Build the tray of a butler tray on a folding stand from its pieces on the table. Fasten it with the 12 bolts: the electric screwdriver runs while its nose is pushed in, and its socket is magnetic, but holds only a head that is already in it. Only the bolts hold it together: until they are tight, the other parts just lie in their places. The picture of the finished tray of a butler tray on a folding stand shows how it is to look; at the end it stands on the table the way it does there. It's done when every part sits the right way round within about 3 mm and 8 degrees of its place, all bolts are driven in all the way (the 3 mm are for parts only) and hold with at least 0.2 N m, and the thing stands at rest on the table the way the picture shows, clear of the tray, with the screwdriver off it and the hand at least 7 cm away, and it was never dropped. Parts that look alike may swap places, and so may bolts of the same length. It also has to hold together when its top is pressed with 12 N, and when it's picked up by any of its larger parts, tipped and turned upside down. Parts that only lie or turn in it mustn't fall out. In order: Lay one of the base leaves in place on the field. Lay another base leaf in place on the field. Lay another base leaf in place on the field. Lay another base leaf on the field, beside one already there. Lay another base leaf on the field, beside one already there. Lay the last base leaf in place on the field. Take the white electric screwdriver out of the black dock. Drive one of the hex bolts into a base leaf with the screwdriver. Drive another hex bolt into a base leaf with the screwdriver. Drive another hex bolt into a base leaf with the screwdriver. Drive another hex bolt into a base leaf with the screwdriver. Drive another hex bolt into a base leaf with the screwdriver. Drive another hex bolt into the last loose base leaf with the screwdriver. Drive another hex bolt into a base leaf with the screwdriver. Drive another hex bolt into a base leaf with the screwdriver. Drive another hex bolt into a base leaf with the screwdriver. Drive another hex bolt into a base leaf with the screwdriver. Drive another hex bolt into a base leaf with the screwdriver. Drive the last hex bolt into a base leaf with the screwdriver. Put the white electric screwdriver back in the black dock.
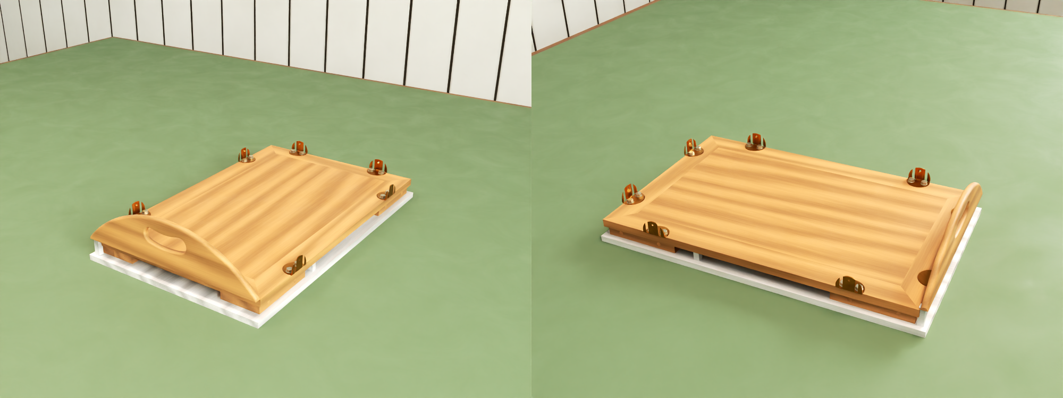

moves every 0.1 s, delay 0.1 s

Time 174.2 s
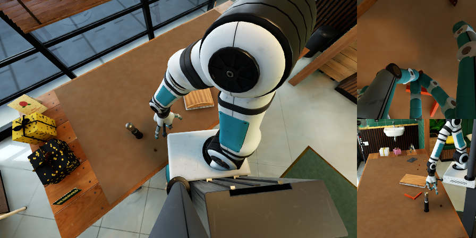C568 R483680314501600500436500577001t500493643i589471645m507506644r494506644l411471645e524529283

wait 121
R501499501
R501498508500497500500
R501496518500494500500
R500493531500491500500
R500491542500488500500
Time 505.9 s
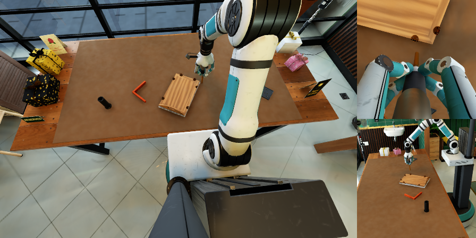C568 R540666396505600497593496537021t500478644i518493641m510513640r489513642l481493643e542541318

R493507500499510504500t498518490
R498507500t498518490
R500504500t498518490
Rt498518489
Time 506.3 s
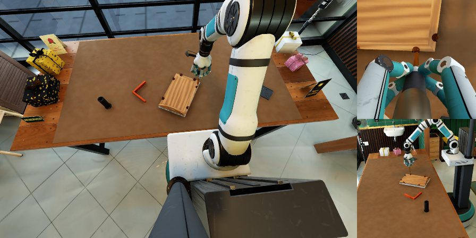C568 R537670397500600496597501524021t500478644i518493641m510513640r489513642l481493643e542543320

Rt498518489
Rt498518489
Rt498518490
Rt498518490
Rt498518490
Rt498518489
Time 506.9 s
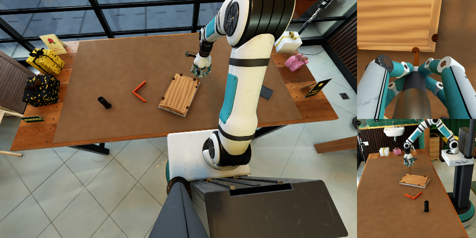C568 R537670397500600496597501525021t500478644i518493641m510513640r489513642l481493643e542543320

Rt498518489
Rt498518489
Rt498518490
Rt498518490
Rt498518490
Rt498518489
Rt498518489
Rt498518489
Rt498518490
Rt498518490
Rt498518490
R501499499t498518489
R501502500t498518489
R501505501t498518489
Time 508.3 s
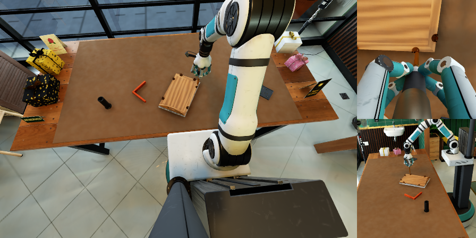C568 R537670397500600496597501525021t500478644i518493641m510513640r489513642l481493643e542543320

R500505501t498518490
R500504500t498518490
R501502499t498518490
R502501498t498518489
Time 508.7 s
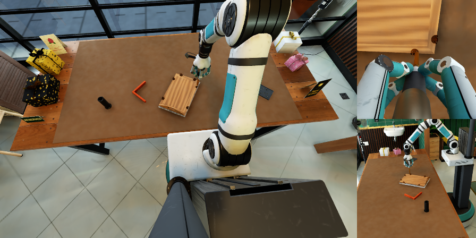C568 R537673398500600496597501525021t500478644i518493641m510513640r489513642l481493643e542545322

R501500498t498518489
R500500499t498518489
R500500499t498518490
Rt498518490
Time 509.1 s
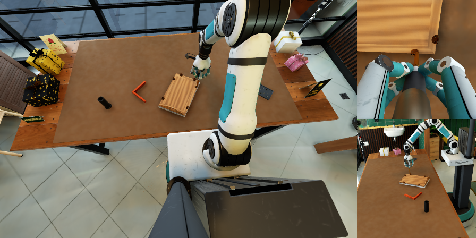C568 R537674397500600496597501525021t500478644i518493641m510513640r489513642l481493643e542545322

R501499498t498518490
Rt498518489l527505481
R500500499t498518489
R500500500t498518489
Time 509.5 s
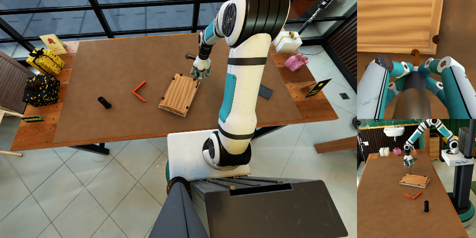C568 R537674397500600496597501525021t500478644i518493641m510513640r489513642l481493643e542545322

Rt498518490
R501500499t498518490
Rt498518489
Rt498518489
Rt498518489r513479481
Rt498518489
Rt498518489
Rt498518489
Rt498518489
Rt498518489
Rt498518489
Rt498518489
Rt498518489
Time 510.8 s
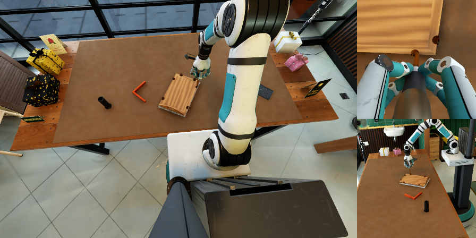C568 R537675397500600496597501525021t500478644i518493641m510513640r490513642l481493643e542545322

Rt498518489
Rt498518489
Rt498518489
R501498499t498518489
R502496500t498518489
Rt498518490
Rt498518490
R501498500t498518489
R501499500t498518489
R501500499t498518489
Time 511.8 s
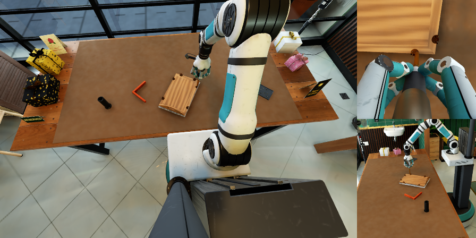C568 R537674398500600496597501525021t500478644i518493641m510513640r490513642l481493643e542545322

R501501499t498518489
Rt498518489
Rt498518489
Rt498518489
Rt498518489
Rt498518489
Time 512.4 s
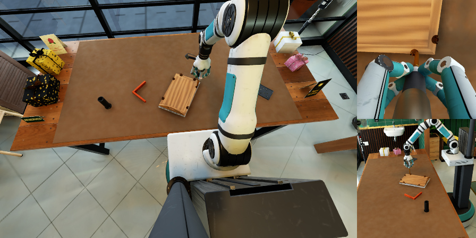C568 R538675398500600496597501525021t500478644i518493641m510513640r490513642l481493643e542545323

Rt498518489
Rt498518489
Rt498518489
Rt498518489i477505485
Rt498518489
Rt498518489
Rt498518489
Rt498518489
Rt498518489
Rt498518489
Rt498518490
R501499499t498518490
R501497499t498518490
R500496499t498518489
Rt498518489
Rt498518489
R501499499t498518489
Rt498518489
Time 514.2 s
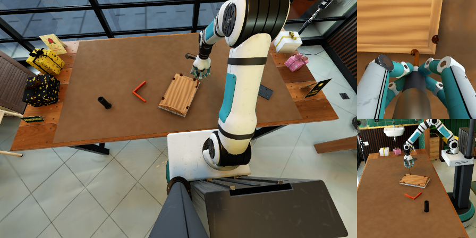C568 R537674397500600496597501525021t500478644i518493641m510513640r490513642l481493643e542545322

R501500499t498518489
R501500499t498518489
Rt498518489
Rt498518489
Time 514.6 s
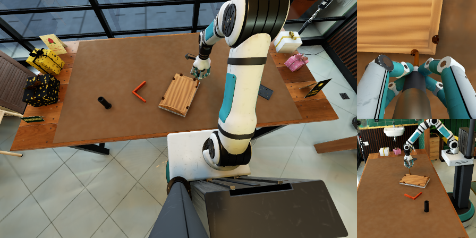C568 R537675397500600496597501525021t500478644i518493641m510513640r490513642l481493643e542545322

Rt498518489
Rt498518489
Rt498518489
Rt498518489
Rt498518489
Rt498518489
Rt498518489
Rt498518489
Rt498518489
Rt498518489
Rt498518489
R501499500t498518489
R501500500t498518489
R501501499t498518489
R500501499t498518489
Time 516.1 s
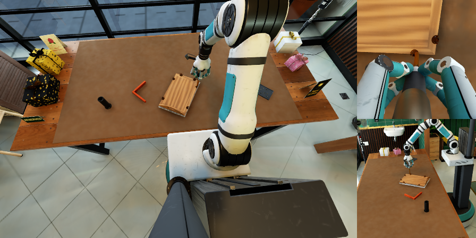C568 R537675398500600496597501525021t500478644i518493641m510513640r490513642l481493643e542546323

R500501499t498518489
Rt498518490l527505482
Rt498518490
Rt498518490
Rt498518490
Rt498518490
Rt498518490
Rt498518489
Rt498518489
Rt498518490
Rt498518490
Rt498518490
Rt498518490
Rt498518489
Rt498518489
Rt498518490
Rt498518490
R501500499t498518490
R500499498t498518490
Rt498518489
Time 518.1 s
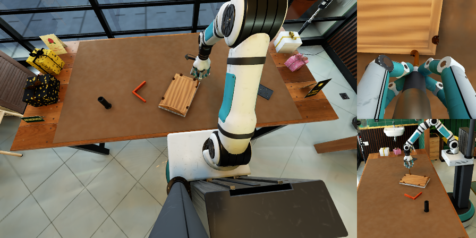C568 R537676398500600496597501525021t500478644i518493641m510513640r490513642l481493643e542546323

R499499499t498518489
Rt498518489
Rt498518489
R502499500t498518489
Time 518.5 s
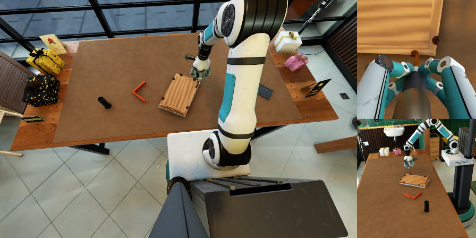C568 R537676397500600496597501525021t500478644i517493641m510513640r490513642l481493643e541546323

R502500500t498518489
Rt498518490r513479482
Rt498518490
Rt498518490
Rt498518489
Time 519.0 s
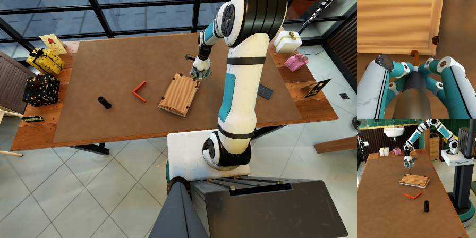C568 R537676398500600496597501525021t500478644i517493641m510513640r490513642l481493643e542546323

Rt498518489
Rt498518489
Rt498518490
Rt498518490
Rt498518490
Rt498518489
Rt498518489
Rt499518489
Rt499518490
Rt499518490
Rt499518490
Rt499518489
Rt499518489
Rt499518489
Rt499518489
Rt499518489
Rt499518489
Rt499518489
Rt499518489
Rt499518489l527504482
R501500499t499518489
R501501499t499518489
R501503499t499518489i477506484
R501506499t499518489
R501505499t499518489
Rt499518489
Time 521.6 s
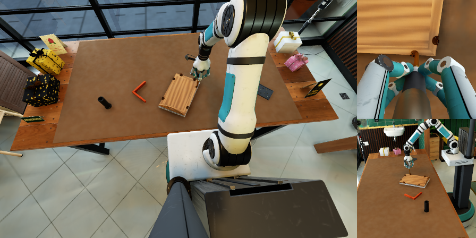C568 R537677398500600496597501525021t500478644i517493641m510513640r490513641l481493643e542546324

R501503499t499518490
Rt499518490
Rt499518490
R501503499t499518490
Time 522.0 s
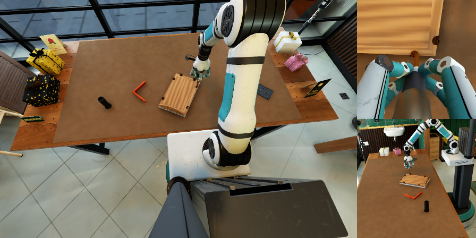C568 R537677398500600496597501525021t500478644i517493641m510513640r489513641l481493643e542547324

Rt499518489
R502503499t499518489m488484486
Rt499518489
Rt499518489
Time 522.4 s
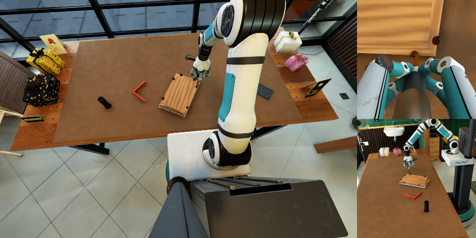C568 R537677398500600496597501525021t500478644i517493641m510513640r489513641l481493643e542547325

Rt499518489
Rt499518489
Rt499518490
Rt499518490
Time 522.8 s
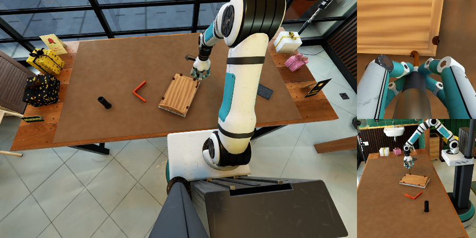C568 R537677398500600496597501525021t500478644i517493641m510513640r489513641l481493643e542547325

R501503499t499518489l527505482
Rt499518489
R501503499t499518489
R501504499t499518489
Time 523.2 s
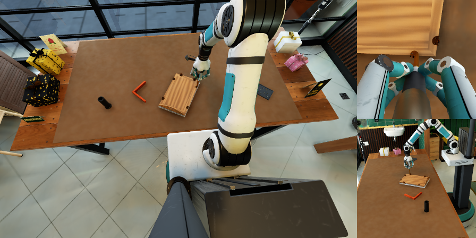C568 R537677398500600496597501525021t500478644i517493641m510513640r489513641l481493643e542547325

Rt499518489
Rt499518489
Rt499518489i477505485
Rt499518489
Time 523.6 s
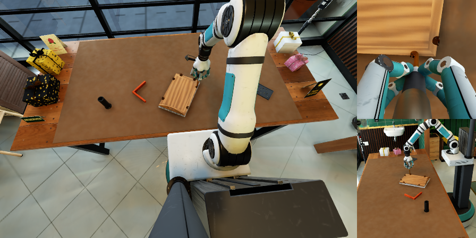C568 R537678398500600496597501525021t500478644i517493641m510513640r489513641l481493643e542547325

Rt499518489
Rt499518489
Rt499518489
Rt499518489i478509484r510478482l527501482
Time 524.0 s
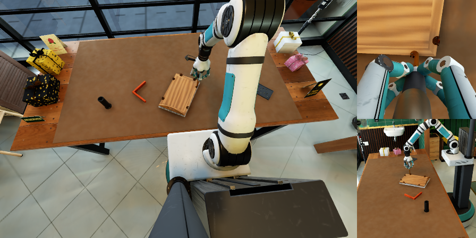C568 R537678398500600495597501525021t500478644i517491641m512511640r492514641l481495643e542547325

R501501500t499518489
R501498499t499518489
R501497499t499518489
Rt499518489l527502482
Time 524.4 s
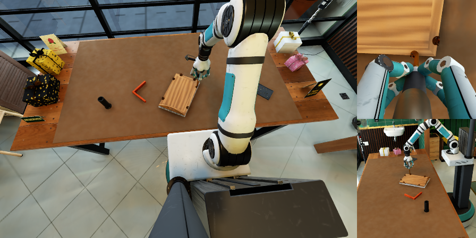C568 R537677398500600495597501525021t500478644i518493641m511512640r490514641l481494643e542546324

Rt499518489
Rt499518489
Rt499518489m486485486
Rt499518489i477508484
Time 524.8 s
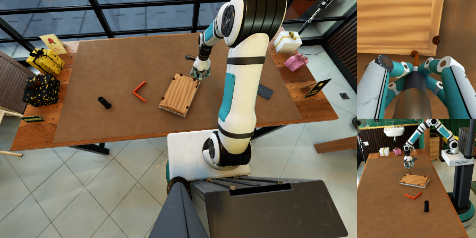C568 R537677398500600496597501525021t500478644i518493641m511512640r490514641l481494643e542546324

R501500499500500500500t499518489l527501482
Rt499518489
Rt499518489
Rt499518489r511479482
Rt499518489
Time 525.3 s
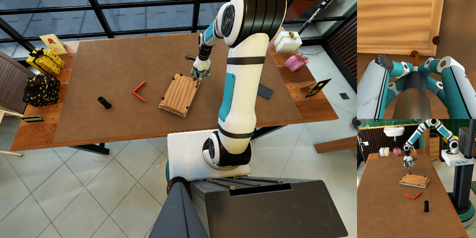C568 R537677398500600496597501525021t500478644i518493641m510512640r490514641l481493643e542546324

Rt499519489
Rt499519489i477508484
R498500501499500497500t499518489
R493499504497500492500t499518489r510478483
R488499505495500487500t499519489
R486500506494500485500t499519489
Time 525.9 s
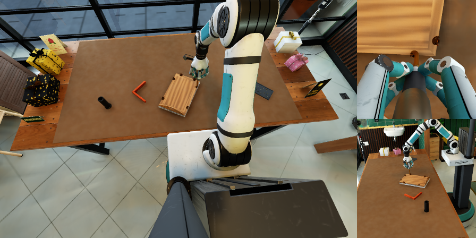C568 R534677399510599491597492525021t500478644i518493641m510512640r490513641l481493643e537549327

R487500506494500485500t499519489
R487501506494500485500t499519489
R487503506495500485500t499519489
R487503505495500484500t499519489
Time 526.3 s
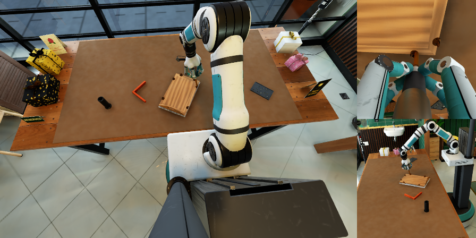C568 R529678402531593482593474527021t500478644i517493641m510513640r489513642l481493643e529558333

R490502504495500487500t499519489
Rt499519489l527503482
R501497499t499519489r512480483
R502496498t499519489
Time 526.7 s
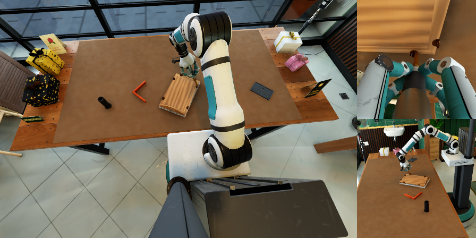C568 R527678403542588477589465528021t500478644i518494641m509513640r489513642l481492643e524564336

R499493500t499519489
R497488501t499519489
R496487501t499519489m488484486l527504482
R498491499t499519489i477506484
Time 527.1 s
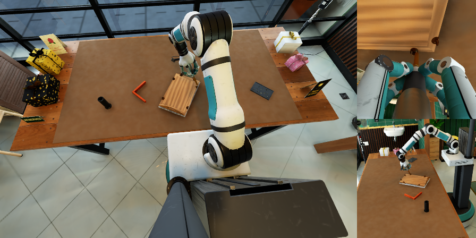C568 R525675403542588477589465528021t500478644i518494641m510513640r489513642l481492643e524563335

Rt499519489
Rt499519489
R501499500t499519489
Rt499519489
Rt499519489
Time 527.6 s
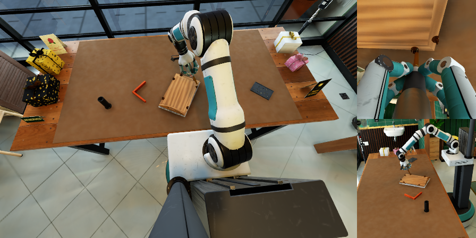C568 R525674403542588477589465528021t500478644i518494641m510513640r489513642l481493643e524562335

Rt499519489
Rt499519489
Rt499519489
Rt499519489
Rt499519489
Rt499519489
Rt499519489l526505482
Rt499519489
Rt499519489i476506484
Rt499519489
Rt499519489
Rt499519488r513480483
Rt499519488
Rt499519488m488483486
Rt499519488
Rt499519488
Rt499519488
Rt499519489
Rt499519488
Rt499519488
Rt499519488i476506483
Rt499519489
Rt499519489
Rt499519488
Rt499519488
Rt499519488
Rt499519489
Rt499519489
Rt499519489
Rt499519488
Rt499519488
Rt499519488
Rt499519489
Rt499519489
Rt499519489
Rt499519488i476505483r512481483
Rt499519488m488483486
Rt499519489
Rt499519489
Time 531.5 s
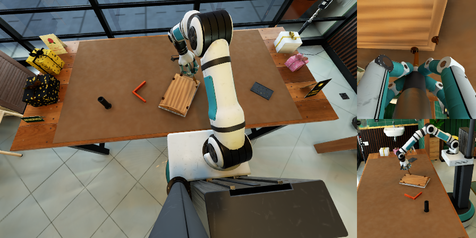C568 R525674403542588477589465528021t500478644i517493641m510512641r489513642l481493643e524562335

Rt499519489
Rt499519488
Rt499519488
Rt499519488
Rt499519489r512481484
Rt499519489
Rt499519488i476506483
Rt499519488
Rt499519488
Rt499519488
Rt499519488
R505495499500499500500t499519489
R513490500499498502500t499519489
R525487500497496505500t499519489
R540490501494494507500t499519489
R550494502492492509500t499519489
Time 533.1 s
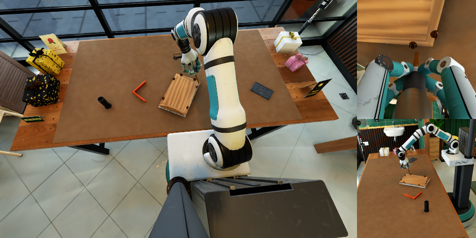C568 R533671403539589476589470533021t500478644i517493641m510512641r489513642l481493643e530559335

R554496501492491510500t499519489
R554496501493490510500t499519489
R554497501494490510500t499519488
R554497501496490510500t499519488
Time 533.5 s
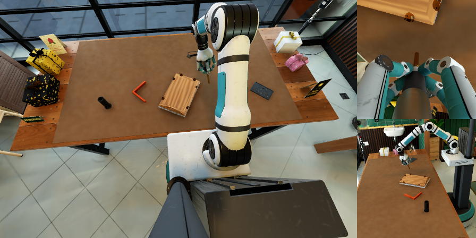C568 R555670404529591471587488548021t500478644i517493641m510512641r489513642l481493643e543559336

R553496499497489510500t499519488
R553494497497489510500t499519489
R553493496498489510500t499519489
R554495496499488510500t499519489
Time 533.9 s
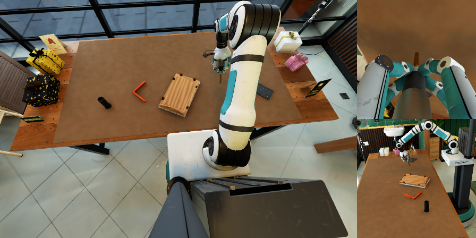C568 R578669403519593470578504562021t500478644i517493641m510512641r489513642l481493643e556558334

R554497497501488509500t499519488
R554498497501488509500t499519488m488483485
R554498497502487508500t499519488
R554498496503486507500t499519488
